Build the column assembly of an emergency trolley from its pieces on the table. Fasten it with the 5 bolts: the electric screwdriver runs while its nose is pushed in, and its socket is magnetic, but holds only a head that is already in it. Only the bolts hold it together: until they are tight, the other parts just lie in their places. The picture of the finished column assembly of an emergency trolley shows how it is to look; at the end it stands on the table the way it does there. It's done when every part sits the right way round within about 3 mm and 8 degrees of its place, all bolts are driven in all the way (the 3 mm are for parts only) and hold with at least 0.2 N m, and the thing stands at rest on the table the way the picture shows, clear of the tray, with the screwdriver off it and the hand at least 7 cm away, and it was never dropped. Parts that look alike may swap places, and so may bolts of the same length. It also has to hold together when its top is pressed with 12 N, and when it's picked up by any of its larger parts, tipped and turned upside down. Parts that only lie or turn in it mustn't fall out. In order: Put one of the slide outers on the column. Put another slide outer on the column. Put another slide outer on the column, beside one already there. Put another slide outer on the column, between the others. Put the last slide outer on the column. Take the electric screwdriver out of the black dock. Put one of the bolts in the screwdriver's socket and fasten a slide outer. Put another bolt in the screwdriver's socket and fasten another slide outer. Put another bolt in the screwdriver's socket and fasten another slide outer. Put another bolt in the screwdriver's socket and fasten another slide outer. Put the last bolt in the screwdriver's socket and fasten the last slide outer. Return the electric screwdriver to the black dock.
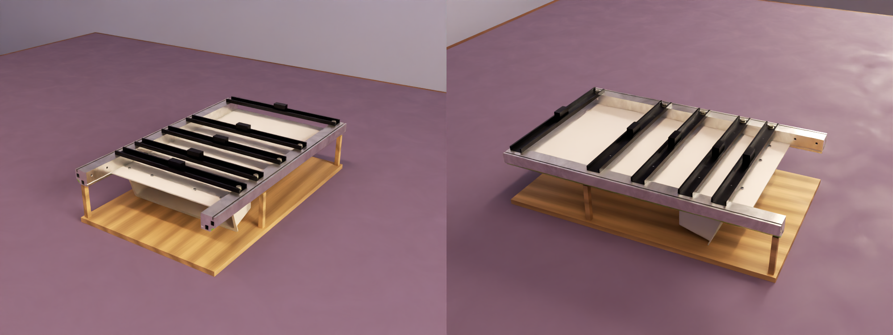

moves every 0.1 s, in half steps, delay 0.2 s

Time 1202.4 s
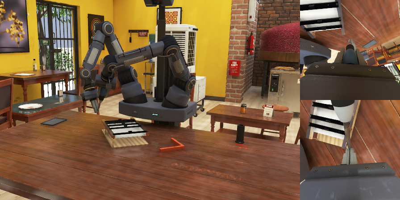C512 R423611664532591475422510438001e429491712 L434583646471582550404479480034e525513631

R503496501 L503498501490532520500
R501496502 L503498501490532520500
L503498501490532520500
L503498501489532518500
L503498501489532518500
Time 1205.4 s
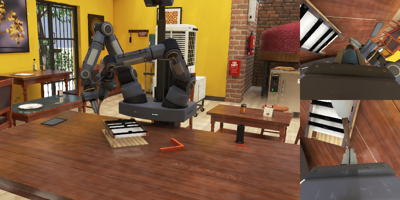C512 R423613665532591474422510438001e428492712 L434583647473582551415455526034e526516628

L503498501509470482500
L503498501509470482500
L503498501509470482500
L501498502511470482500
L503498501511470482500
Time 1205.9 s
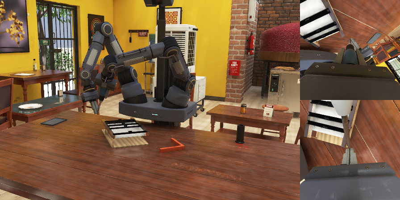C512 R422613665532591474422510438001e428492712 L434583647472582551405471494034e525514630

L503498501511470482500
L503496501509470482500
L501494502510470484500
L501496502510470484500
L501496502509472482500
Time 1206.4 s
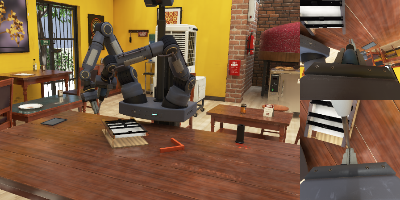C512 R422613665532591474422510438001e428492712 L434583647472581551407490464034e524512633

L503498501509472482500
L502496499511470482500
L502498499511470482500
L503498501511470482500
L503498501510470484500
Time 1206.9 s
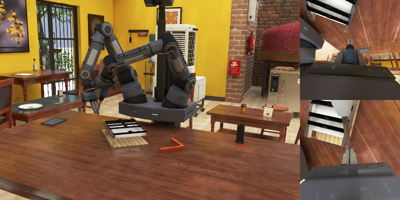C512 R422613665532591474422510438001e428492712 L433583647471581551419507442034e523510635

L503496501510472484500
L503496501506482489500
hold
hold
hold
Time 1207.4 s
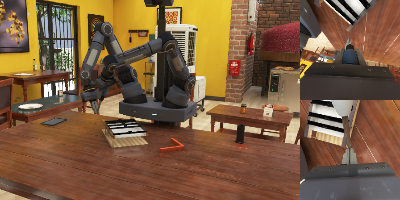C512 R422613665532591474422510438001e428492712 L433583647471581550438524425034e522509637

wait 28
R502494499
R502490499
R504488498
R504490498
R504494498
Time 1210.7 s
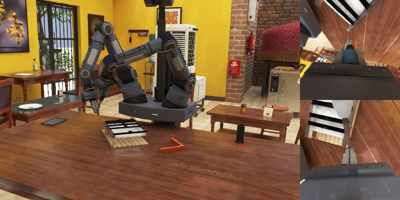C512 R423612665532591474422510438001e429491713 L433583647471581550439524425034e522509637

R504496498
R504498498
R504498498
R504498500
R505496502
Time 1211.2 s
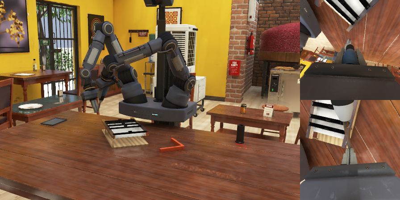C512 R423611664532591475422510438001e429491713 L433583646471582550439524425034e522509637

R502494504
hold
R497498499
R498498496
R502498495
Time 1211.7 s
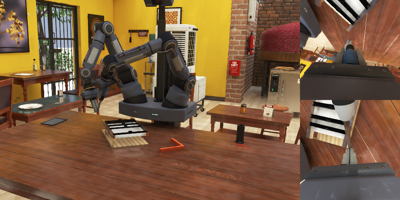C512 R423611665532591475422510438001e429491713 L433583646471581550439524425034e522509637

R505498497 L503498501500506504500
R508498498 L504500503494520511500
R507498501 L501500502491530518500
R506496504 L501498502490532520500
R504494503 L502498504490532520500
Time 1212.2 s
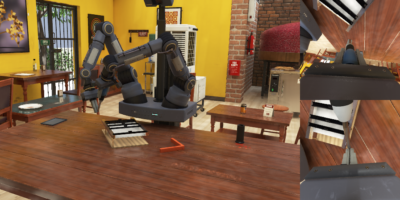C512 R423611664532591475422510438001e429491712 L434583646471582550430518431034e522509636

R502494504 L504498503490530520500
R501496502 L503500501490532520500
R500498500 L504498500490532520500
L504498503487532519500
R502496499 L505498502489532518500
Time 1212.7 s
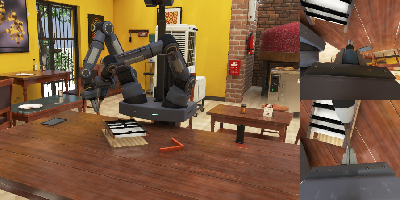C512 R423611664532591474422510438001e429491713 L433583647471581551410495457034e524512632

L505500502489532518500
L505500502489532518500
L505500502488532517500
L505500502490532516500
R501498502 L505500502488534517500
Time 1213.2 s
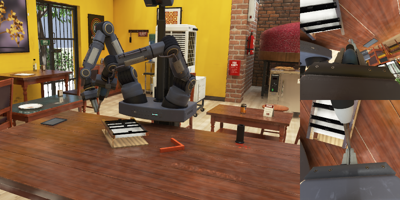C512 R423610664532591475422510438001e430491713 L434583647471581551404474486034e525514630

L503498501488534517500
L503498501490532516500
L504500503490532516500
L505500502489532518500
R503496501 L505498502489532518500
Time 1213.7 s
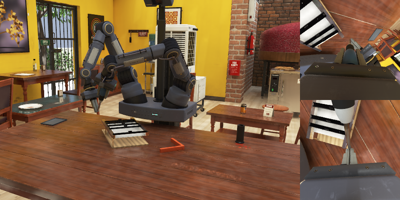C512 R423611664532591475422510438001e429491713 L434583647472581551412457519034e526517628

L505498502493522510500
L503498501499502498500
L504498503503490492500
hold
hold
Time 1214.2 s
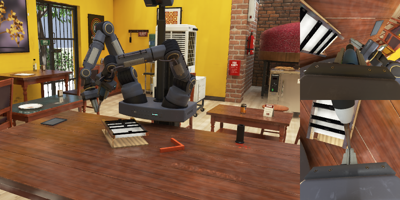C512 R423610664532591475422510438001e430491713 L434583646472581551418452531034e526518626

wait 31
R500498500500500500514
R500498500500500500509
hold
R503498501
hold
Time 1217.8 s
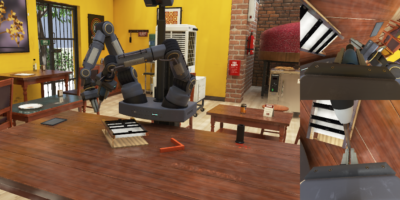C512 R423610664533591475422511438011e429491713 L434583647472582551417453529034e527517627

R501494502 L502496499
R502490504
R505486506 L504494498
R514484507498498501500 L504490498497500499500
R532486507496496502500 L505488502491500495500
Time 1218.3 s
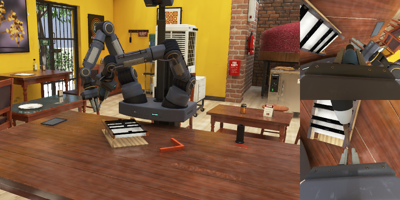C512 R423609664533591475422510438010e430490714 L434583647473582551417454530034e526517627

R552490507496494500509 L507488506488500493500
R573496501494494501500 L509490509480500490500
R590502498493492499500 L505492511476498487500
R600504497493492499500 L508496516473500484500
R603504498491492500500 L508496518470500483500
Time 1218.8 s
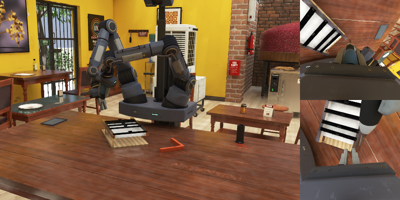C512 R436607665533590472425507434018e433488719 L435581648479589540414464535034e525513631

R607504498491490500500 L510496517467500482500
R603506498491490500500 L509496515468500484500
R592510499493492499500 L509500514474500486500
R575514500493494499500 L506504513479500488500
R553520500 L505510511485500492500
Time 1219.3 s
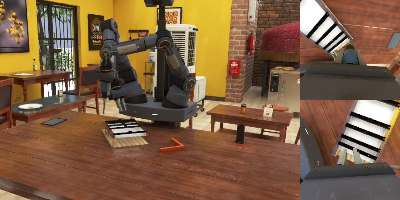C512 R466609665536588469432502427019e435488716 L437581652495599511409491541034e516504646

R530524499497498499500 L503514507489500496500
R517524499 L504516505495500498500e489498514
R508522498 L504520503497500499500
R504518498 L503518501
R501510497 L503510501
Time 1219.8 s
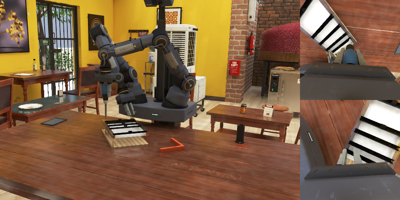C512 R474615664537587468433500426019e421496708 L438585653500600502409499542034e513503650

R502504499 L504504500
hold
R503500501
hold
hold
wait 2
